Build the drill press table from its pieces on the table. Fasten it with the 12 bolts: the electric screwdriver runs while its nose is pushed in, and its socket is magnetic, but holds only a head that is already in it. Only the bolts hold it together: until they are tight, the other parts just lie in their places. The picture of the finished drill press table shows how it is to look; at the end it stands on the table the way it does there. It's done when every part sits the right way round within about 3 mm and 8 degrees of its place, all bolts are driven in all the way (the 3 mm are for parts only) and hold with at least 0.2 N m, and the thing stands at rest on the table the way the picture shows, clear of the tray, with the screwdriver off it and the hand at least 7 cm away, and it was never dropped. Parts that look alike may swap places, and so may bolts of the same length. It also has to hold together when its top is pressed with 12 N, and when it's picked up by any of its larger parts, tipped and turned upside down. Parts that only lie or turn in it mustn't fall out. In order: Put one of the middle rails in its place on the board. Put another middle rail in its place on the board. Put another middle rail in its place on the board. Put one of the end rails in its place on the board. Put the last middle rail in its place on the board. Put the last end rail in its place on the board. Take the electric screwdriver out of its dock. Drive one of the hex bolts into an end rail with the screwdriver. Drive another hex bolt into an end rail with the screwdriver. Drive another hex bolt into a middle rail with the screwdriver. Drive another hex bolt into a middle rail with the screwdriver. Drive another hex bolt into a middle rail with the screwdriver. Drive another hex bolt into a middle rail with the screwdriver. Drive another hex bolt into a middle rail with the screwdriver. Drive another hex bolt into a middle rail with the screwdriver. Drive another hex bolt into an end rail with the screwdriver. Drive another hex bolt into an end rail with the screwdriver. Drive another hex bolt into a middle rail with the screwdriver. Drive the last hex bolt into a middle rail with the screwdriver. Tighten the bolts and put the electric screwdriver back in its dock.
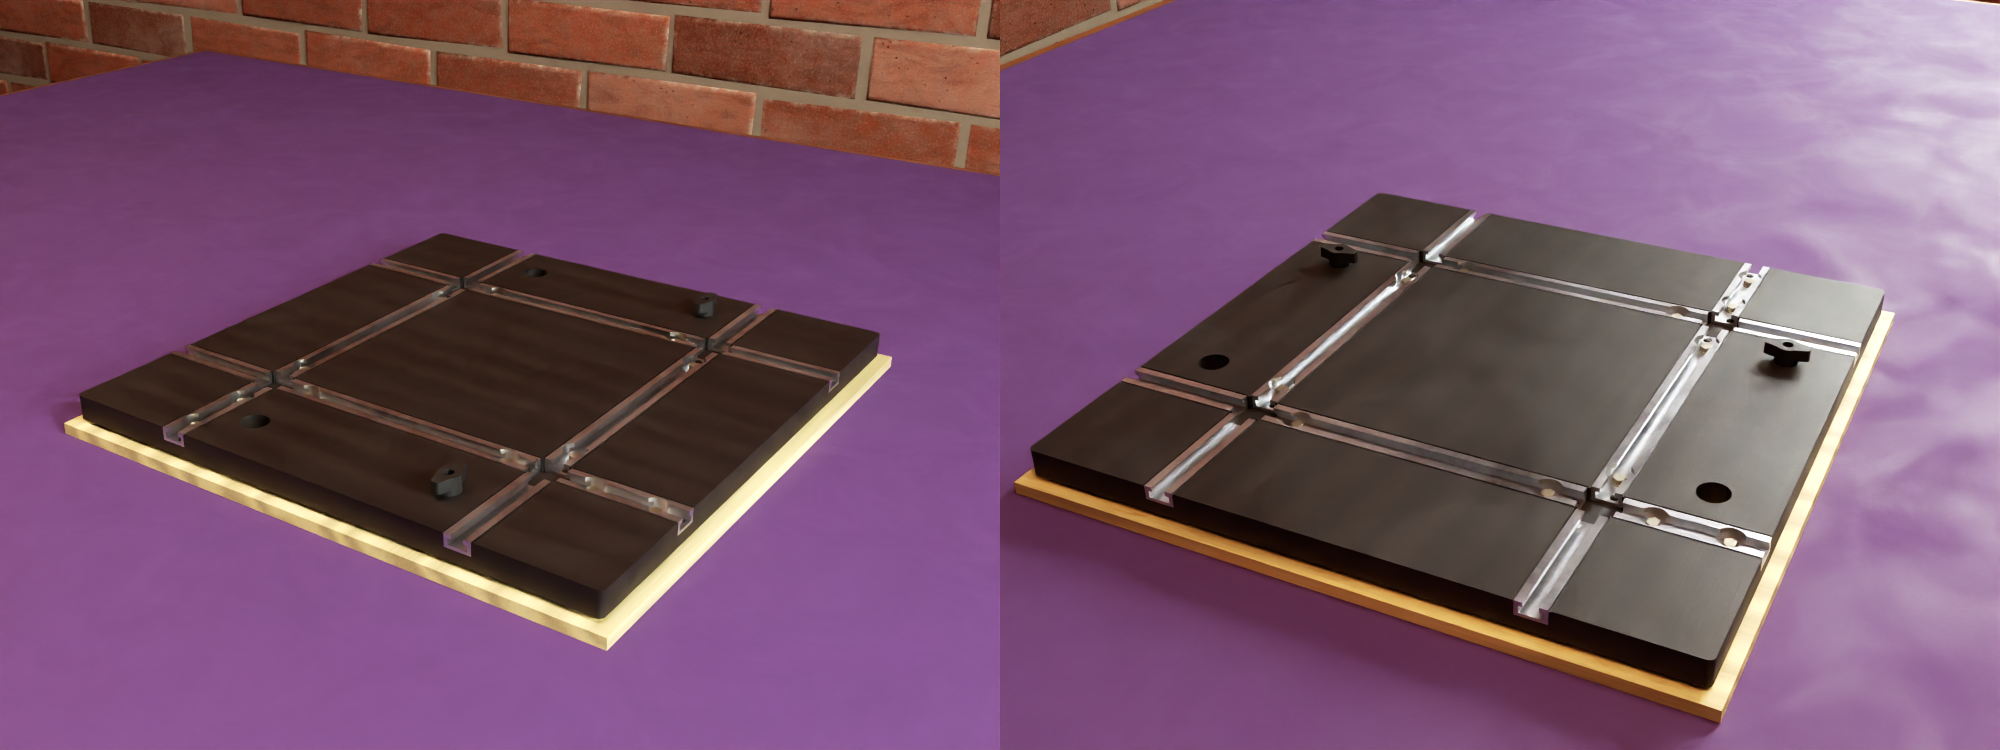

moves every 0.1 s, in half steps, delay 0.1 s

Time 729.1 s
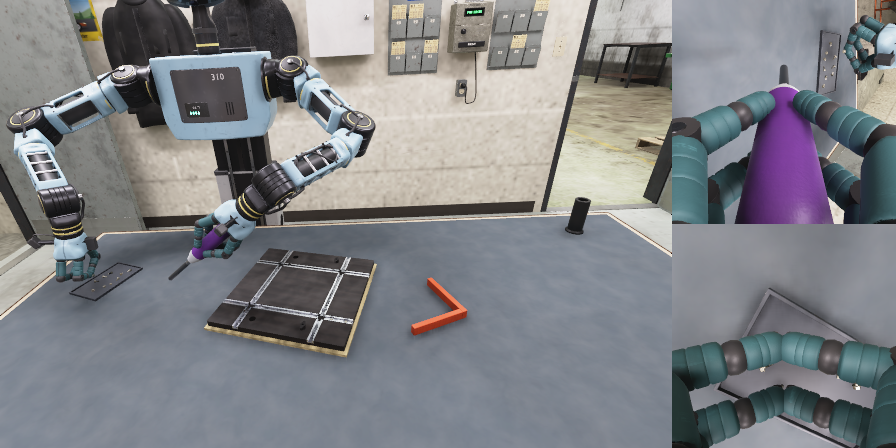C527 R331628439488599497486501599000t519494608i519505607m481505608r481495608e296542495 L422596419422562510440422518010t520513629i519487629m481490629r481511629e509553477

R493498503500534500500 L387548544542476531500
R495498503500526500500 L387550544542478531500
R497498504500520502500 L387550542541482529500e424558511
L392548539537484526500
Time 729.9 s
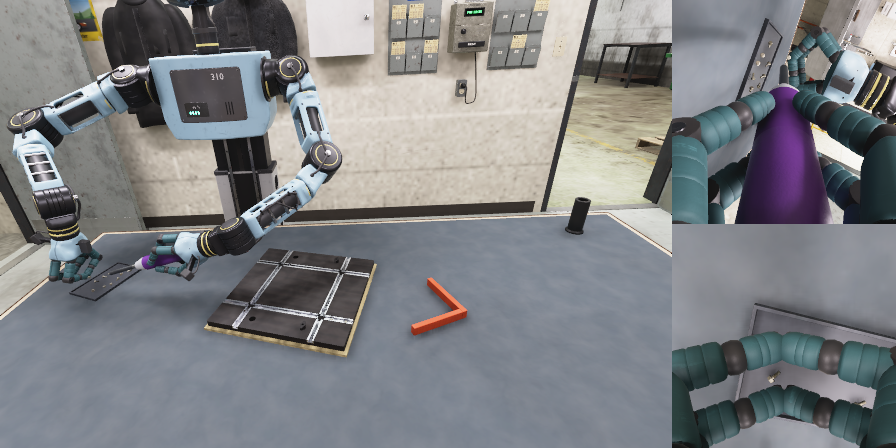C527 R330628439487599501512501599000t519494608i519505607m481505608r481495608e296542495 L386612431405530512468410470010t520513629i519487629m481490629r481511629e487572481

L465510509
L480504506
hold
L497498504
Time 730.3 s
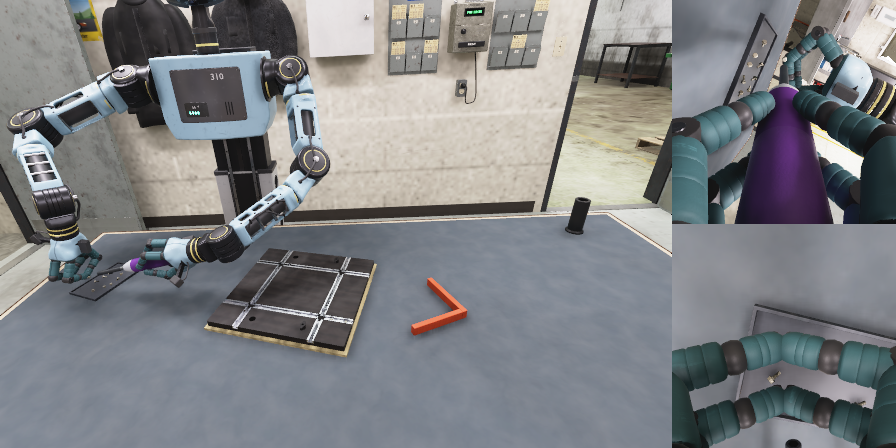C527 R329628439487599501512501599000t519494608i519505607m481505608r481495608e296542495 L378614433404526512472411465010t520513629i519487629m481490629r481511629e480574481

hold
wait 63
R504496503
R509496506
R513494507
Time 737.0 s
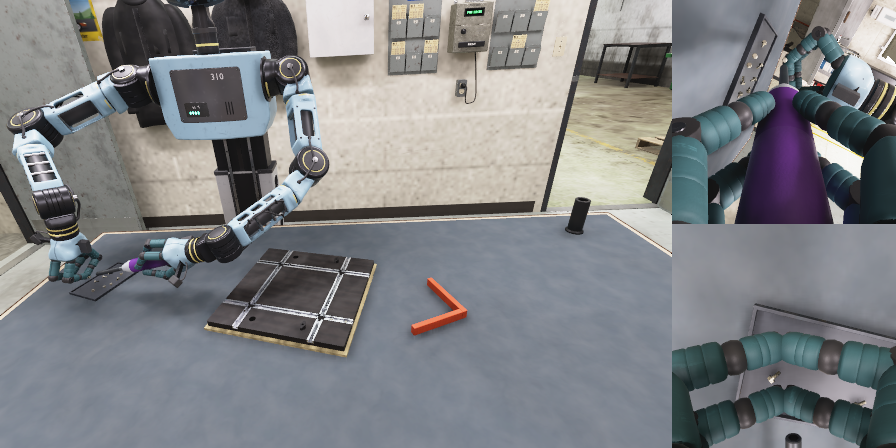C527 R330628439487599501512501599000t519494608i519505607m481505608r481495608e296542495 L377614433404526512472411465010t520513629i519487629m481490629r481511629e479574481

R515494507
R517494506
R517494506
R518494504
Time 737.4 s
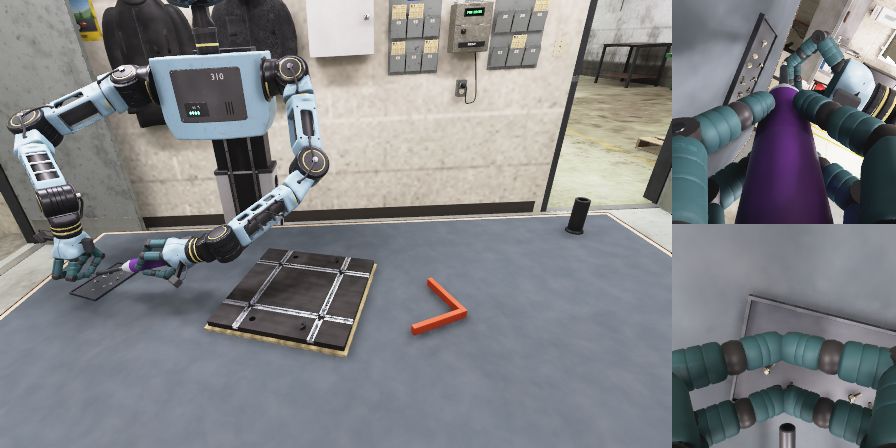C527 R332627440487599501512501599000t519494608i519505607m481505608r481495608e296542495 L377614433404526512472411465010t520513629i519487629m481490629r481511629e479574481

R514494503
R512496502
hold
R506498501
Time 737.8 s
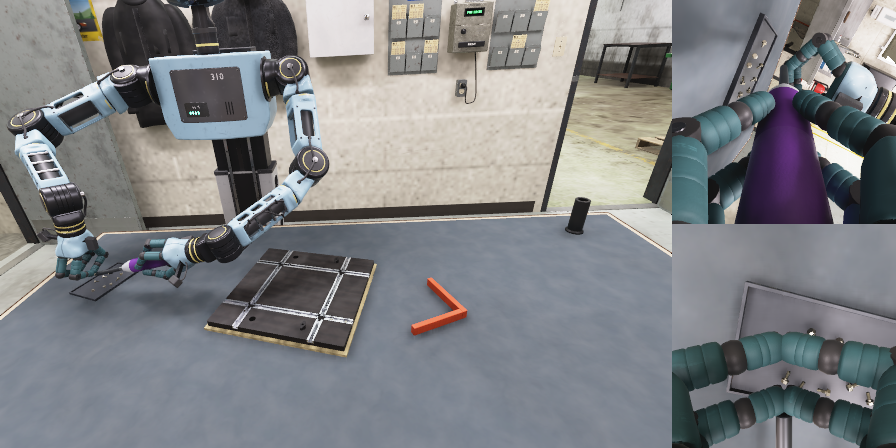C527 R334626440487599501512501599000t519494608i519505607m481505608r481495608e296543495 L377614433404526512472411465010t520513629i519487629m481490629r481511629e479574481

R506498501
hold
R506496501
hold
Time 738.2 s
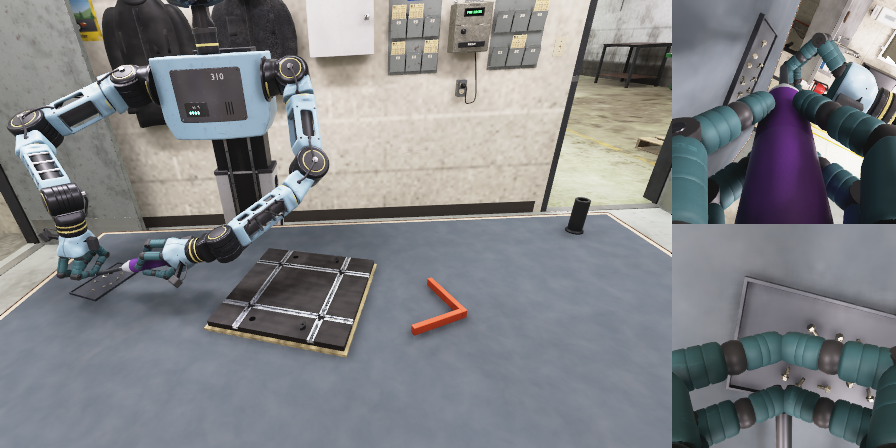C527 R334626440487599501512501599000t519494608i519505607m481505608r481495608e297543494 L377614433404526512472411465010t520513629i519487629m481490629r481511629e479574481

R504496501
hold
hold
hold
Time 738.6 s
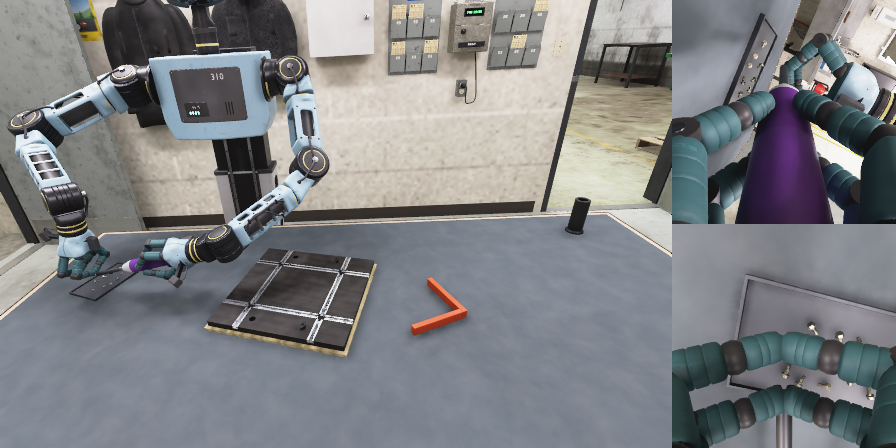C527 R335626440487599501512501599000t519494608i519505607m481505608r481495608e297543494 L378614433404526512472411465010t520513629i519487629m481490629r481511629e480574481

hold
hold
hold
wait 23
R500500502
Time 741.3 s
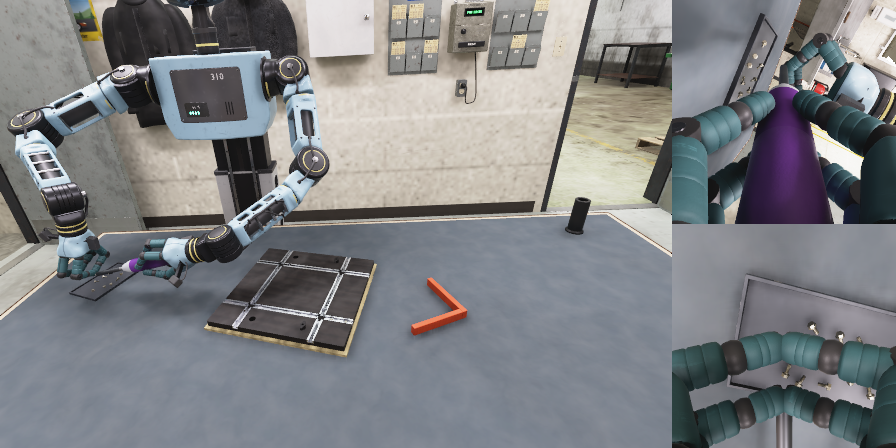C527 R335626440487599501512501599000t519494608i519505607m481505608r481495608e297543494 L378614433404526512472411465010t520513629i519487629m481490629r481511629e480574481

R497500504
R493500503
R491500504
R487502501
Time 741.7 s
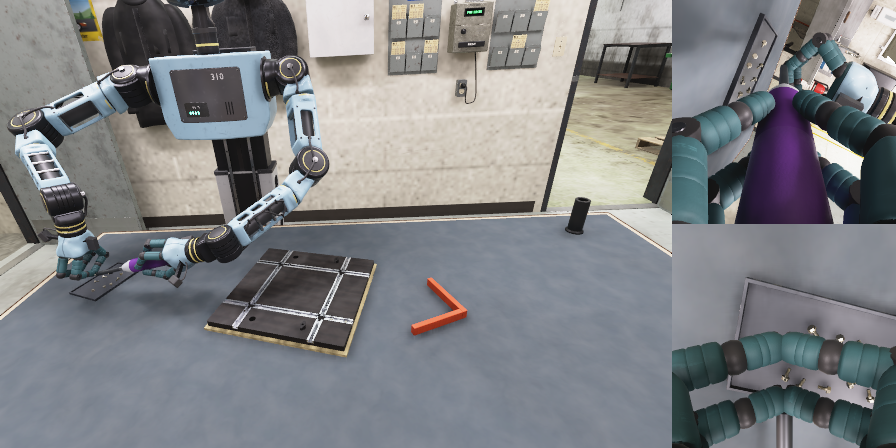C527 R334626440487599501512501599000t519494608i519505607m481505608r481495608e297543494 L377614433404526512472411465010t520513629i519487629m481490629r481511629e479574481

R485504501
R486504499
R486504499
R488502499
